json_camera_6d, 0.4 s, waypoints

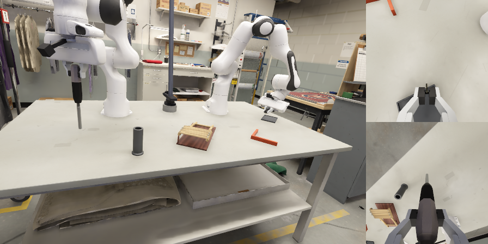R -338 -154 625, -10 94 34, -95 -18 24, 27. L 588 -74 1392, -65 74 -17, -57 -33 75, 6. Camera 406, 10 -94 -33
{"right": {"position": [-0.338, -0.154, 0.625], "rotation": [-0.289, 0.299, -0.909, -0.953, -0.185, 0.242], "gripper": 0.027}, "left": {"position": [0.588, -0.074, 1.392], "rotation": [-0.501, -0.585, -0.637, -0.571, -0.329, 0.752], "gripper": 0.006}}

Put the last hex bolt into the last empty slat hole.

{"right": {"position": [-0.338, -0.155, 0.625], "rotation": [-0.288, 0.299, -0.910, -0.953, -0.185, 0.241], "gripper": 0.000}, "left": {"position": [0.567, -0.104, 1.313], "rotation": [-0.527, -0.604, -0.598, -0.509, -0.339, 0.791], "gripper": 0.004}}
